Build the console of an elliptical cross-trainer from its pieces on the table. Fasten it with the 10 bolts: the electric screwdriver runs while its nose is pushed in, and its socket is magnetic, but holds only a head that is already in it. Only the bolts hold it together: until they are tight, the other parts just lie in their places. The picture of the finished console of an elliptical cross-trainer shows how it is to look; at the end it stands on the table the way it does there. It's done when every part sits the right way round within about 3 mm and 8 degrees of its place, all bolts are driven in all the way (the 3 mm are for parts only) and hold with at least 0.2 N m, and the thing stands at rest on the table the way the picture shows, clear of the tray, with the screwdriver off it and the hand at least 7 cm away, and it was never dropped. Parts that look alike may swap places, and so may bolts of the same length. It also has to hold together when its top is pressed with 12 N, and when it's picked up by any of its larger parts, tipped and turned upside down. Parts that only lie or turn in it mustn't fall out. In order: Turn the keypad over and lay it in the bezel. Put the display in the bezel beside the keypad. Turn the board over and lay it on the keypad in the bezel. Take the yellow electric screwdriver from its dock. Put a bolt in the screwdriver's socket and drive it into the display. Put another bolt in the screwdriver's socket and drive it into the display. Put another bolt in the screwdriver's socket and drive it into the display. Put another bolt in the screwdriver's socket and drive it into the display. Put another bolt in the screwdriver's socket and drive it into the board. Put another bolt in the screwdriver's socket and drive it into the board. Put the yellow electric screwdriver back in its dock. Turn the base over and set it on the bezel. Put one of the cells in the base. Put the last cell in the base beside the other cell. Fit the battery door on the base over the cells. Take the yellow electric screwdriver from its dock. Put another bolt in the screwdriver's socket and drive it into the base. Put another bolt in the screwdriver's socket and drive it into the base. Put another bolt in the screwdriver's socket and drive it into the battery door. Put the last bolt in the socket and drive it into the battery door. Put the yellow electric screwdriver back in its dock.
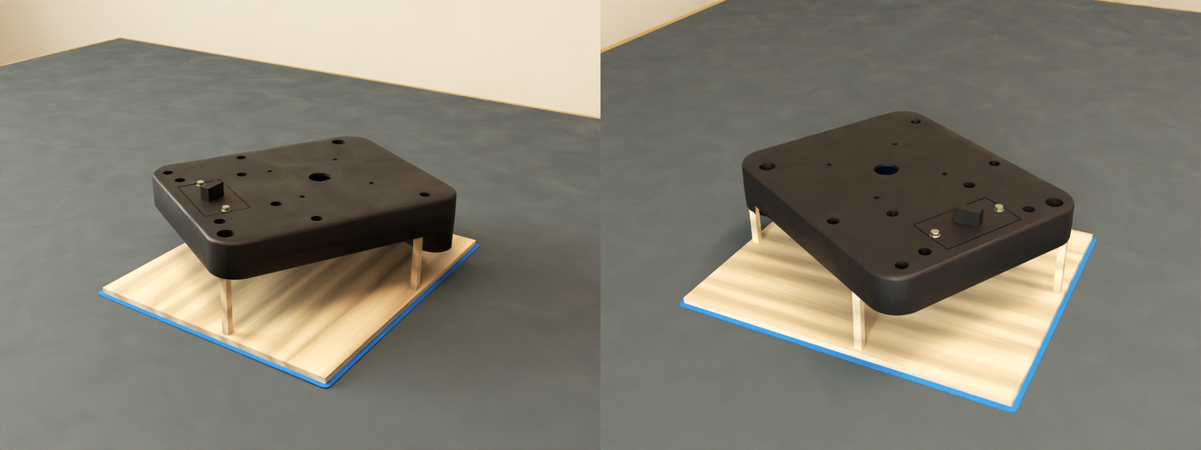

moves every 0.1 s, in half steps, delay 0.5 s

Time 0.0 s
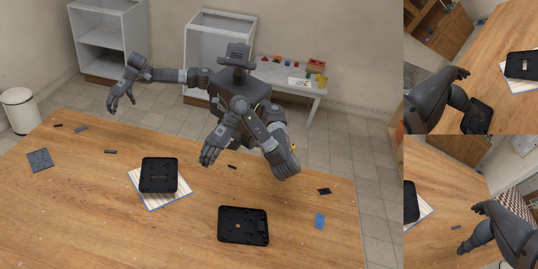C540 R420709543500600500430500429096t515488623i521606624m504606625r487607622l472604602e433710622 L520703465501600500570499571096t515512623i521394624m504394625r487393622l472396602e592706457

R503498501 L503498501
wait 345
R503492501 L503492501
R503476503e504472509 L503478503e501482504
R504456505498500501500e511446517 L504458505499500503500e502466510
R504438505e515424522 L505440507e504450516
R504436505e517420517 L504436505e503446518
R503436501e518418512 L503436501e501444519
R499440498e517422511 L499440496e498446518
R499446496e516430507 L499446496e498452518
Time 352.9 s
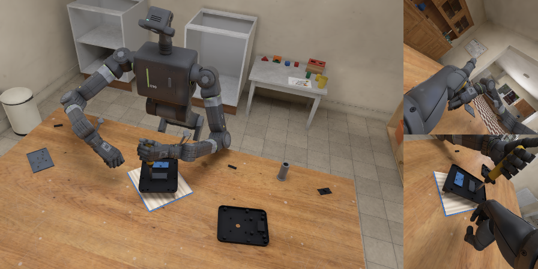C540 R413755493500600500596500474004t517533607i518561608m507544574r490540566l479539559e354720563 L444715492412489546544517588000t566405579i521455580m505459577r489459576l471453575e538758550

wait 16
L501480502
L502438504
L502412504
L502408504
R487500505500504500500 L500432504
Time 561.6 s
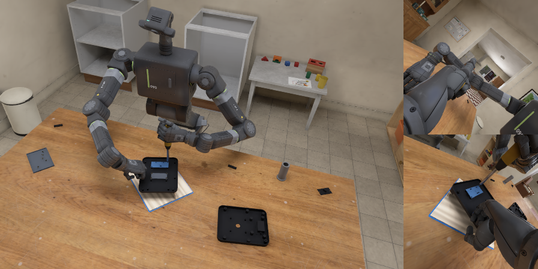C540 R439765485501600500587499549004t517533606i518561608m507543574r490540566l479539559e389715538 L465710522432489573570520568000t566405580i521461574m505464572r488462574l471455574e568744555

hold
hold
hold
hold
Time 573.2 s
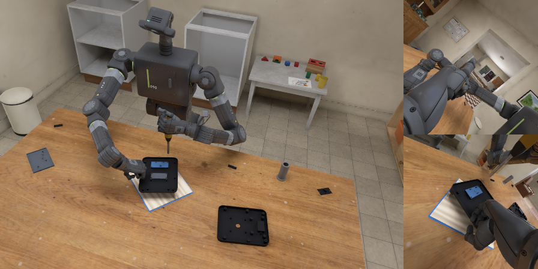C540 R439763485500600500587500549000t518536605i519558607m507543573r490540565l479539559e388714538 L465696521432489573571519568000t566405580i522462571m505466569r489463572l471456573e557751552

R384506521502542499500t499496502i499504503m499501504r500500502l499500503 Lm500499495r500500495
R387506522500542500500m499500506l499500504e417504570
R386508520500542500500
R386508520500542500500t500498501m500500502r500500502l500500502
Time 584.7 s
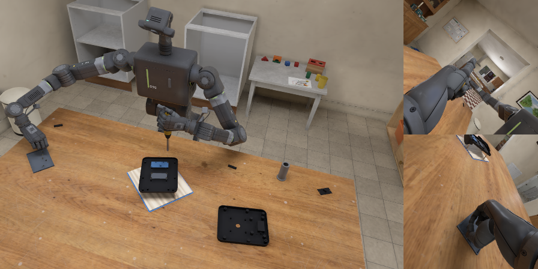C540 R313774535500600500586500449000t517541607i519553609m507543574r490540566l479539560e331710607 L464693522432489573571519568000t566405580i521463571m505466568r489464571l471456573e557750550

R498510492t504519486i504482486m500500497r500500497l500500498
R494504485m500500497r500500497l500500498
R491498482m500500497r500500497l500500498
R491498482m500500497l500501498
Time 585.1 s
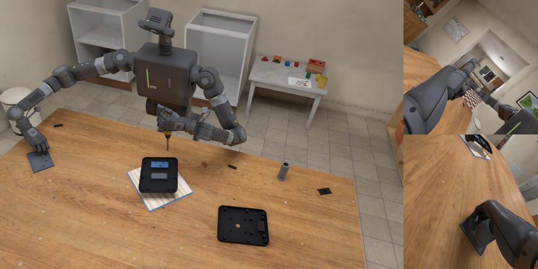C540 R314778535500600500586500449000t517543606i520551607m507543571r490540563l479539557e332711605 L464693522432489573571519568000t566405580i521463571m505466568r489464571l471456573e557750550

R491498482m500500497r500501497l500501498
R494496485m500500497l500501498
R496492488m500501498
R500486496m500501498r500501499l500501499
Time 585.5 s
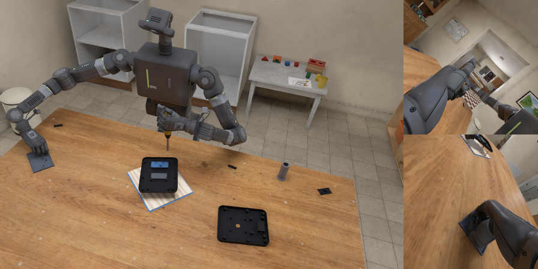C540 R312780533500600500586500449000t517543606i519551607m507544567r490540560l479539554e333713601 L464693522432489573571519568000t566405580i521463571m505466568r489464571l471456573e557750550

R502480504m500501499
R502474508r499501499
R504476507r499501499
R505476504
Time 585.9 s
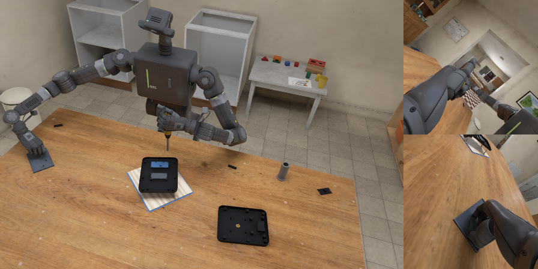C540 R310779530500600500586500449000t517543606i519551607m507544564r490541557l479541552e334713596 L464693522432489573571519568000t566405580i521463571m505466568r489464571l471456573e557750550

R505476502
R505476502r500501500
R504476503
R502476504
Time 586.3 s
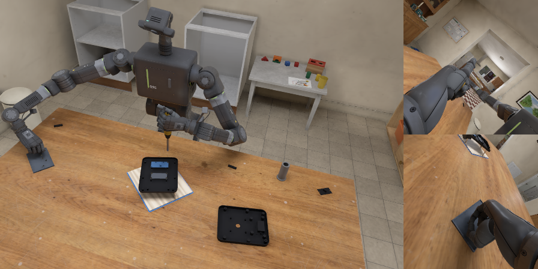C540 R311776530500600500586500449000t517543606i519551607m507545563r490542556l478542551e333712598 L464693522432489573571519568000t566405580i521463571m505466568r489464571l471456573e557750550

R504476503
R503476501
R504480500
R503486501
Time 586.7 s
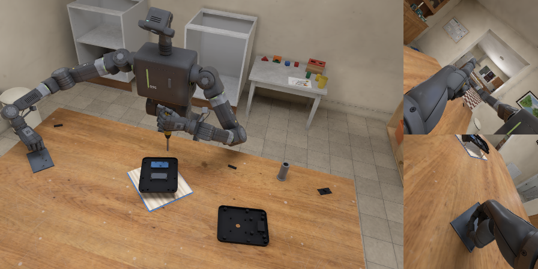C540 R311772531500600500586500449000t517543606i519551607m507545563r490543556l478542551e332710601 L464693522432489573571519568000t566405580i521463571m505466568r489464571l471456573e557750550

hold
hold
hold
hold
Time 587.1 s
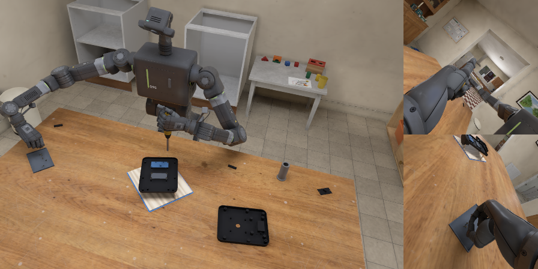C540 R311768531500600500586500449000t517543606i519551607m507545563r490543556l478542551e331709602 L464693522432489573571519568000t566405580i521463571m505466568r489464571l471456573e557750550

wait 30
R502498499501502502500
R503498496507506501500t503514490i503487490m500500502r500499501l500500501
R503496494516514500500t502502497i501498497m500497504r500498504l501497503
R507496487527522499500t501493501i499507500m500499509r500499506l501498507
R506496486535530502500t501491502i499509501m500500506r500499505l500499504
R508498482540536503500t500493502m499501506r500500502l500500503
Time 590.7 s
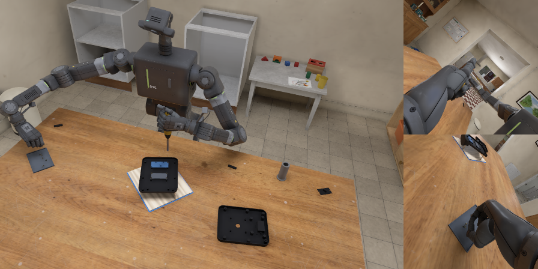C540 R311767531500600500586500449000t517543606i519551607m507545563r490543556l478542551e331708602 L464693522432489573571519568000t566405580i521463571m505466568r489464571l471456573e557750550

R508498482543540504500m500500502r500500502l500500502
R510500481542544507500m500500502r500500502l501499502
R508498482541544509500m500500502r500500502l500500502
R507498483539546513500r500500502
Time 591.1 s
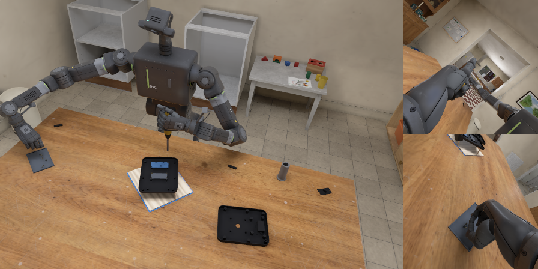C540 R312767530501599515578509439000t518537606i519557607m507543571r490541562l479539557e332708597 L464693522432489573571519568000t566405580i521463571m505466568r489464571l471456573e557750550

R507498483535546515500
R508498485535548518500r500499501e511486465
R508498485531548520500
R508498485528548522500
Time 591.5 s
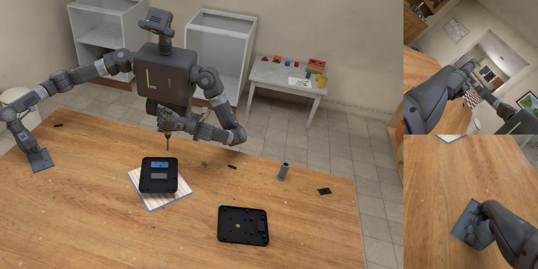C540 R314767527506591542558531425003t518534607i519560608m506543574r490541564l479539559e334708587 L464693521432489573571519568000t566405580i521463571m505466568r489464571l471456573e557750550

R507500487526550522500
R507500487522552524500
R507498487520552528500
R507496487516550530500
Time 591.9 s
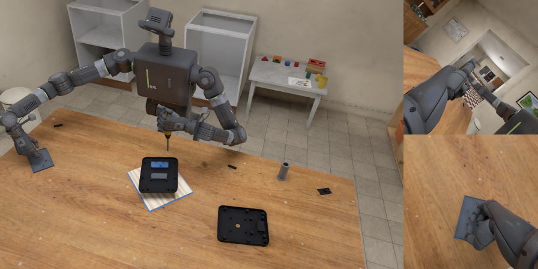C540 R315767524513580559528554421003t518534607i519560608m506543575r490540566l478539560e337706580 L464693521432489573571519568000t566405580i521463571m505466568r489464571l471456573e557750550

R509496486513550529500
R508496489510552531500
R508496489506552533500
R508494489502552533500
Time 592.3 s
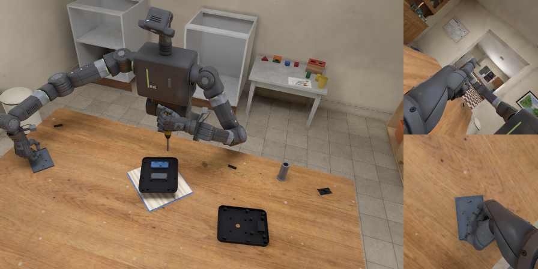C540 R317767522522573565492568427003t518534607i519560608m506543575r490540566l478539559e338705577 L464693521432489573571519568000t566405580i521463571m505466568r489464571l471456573e557750550

R509494491499550532500
R510496493497550533500e494492510
R508496493494550535500
R509494491489550535500
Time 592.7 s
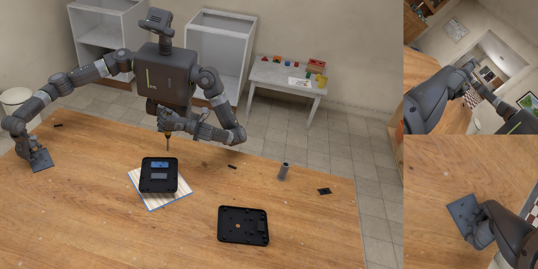C540 R318767519529573562455567441003t518534607i519560608m506543575r490540566l478539559e338705577 L465693521432489573571519568000t566405580i521463571m505466568r489464571l471456573e557750550

R510492493487550534500
R512492493484548534500
R512494493480548534500
R512496493478546535500
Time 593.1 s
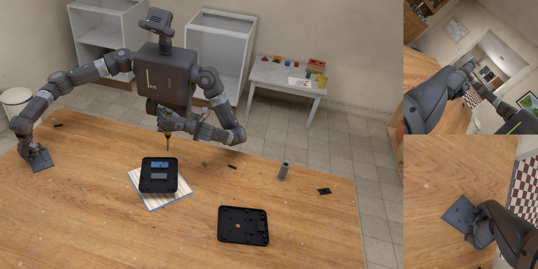C540 R320767516531581550425553460003t518534607i519560608m506543575r490540566l478539559e337704579 L465693521432489573571519568000t566405580i521463571m505466568r489464571l471456573e557750550

R512496493475544534500
R511496494474542532500
R511500494472538529500
R510510497475532525500
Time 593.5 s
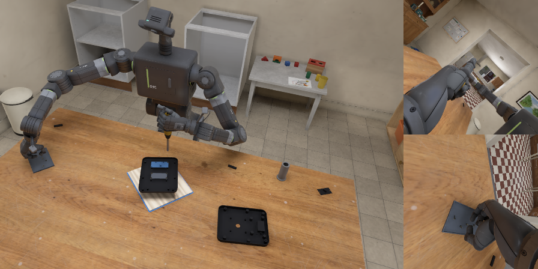C540 R321766514524592532406531484003t518534607i519560608m506543575r490540566l478539559e336704581 L465693521432489573571519568000t566405580i521463571m505466568r489464571l471456573e557750550

R510520497479524520500
R508528498489516513500
R504528498
R502520499
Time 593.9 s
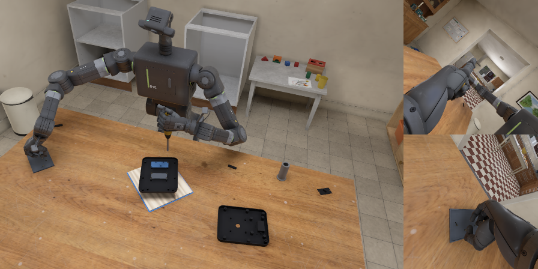C540 R323767511510599511401509508003t518534607i519560608m506543575r490540566l478539559e336706583 L465693521432489573571519568000t566405580i521463571m505466568r489464571l471456573e557750550

hold
hold
hold
hold
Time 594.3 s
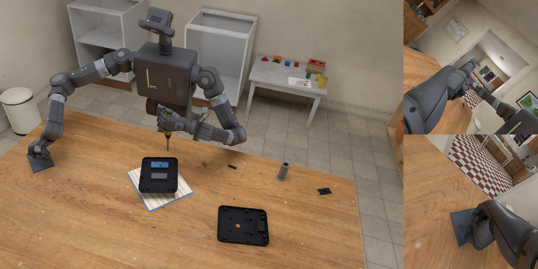C540 R324772510500600501402500519003t518534607i519560608m506543575r490540566l478539559e337710583 L465693521432489573571519568000t566405580i521463571m505466568r489464571l471456573e557750550

hold
hold
hold
hold
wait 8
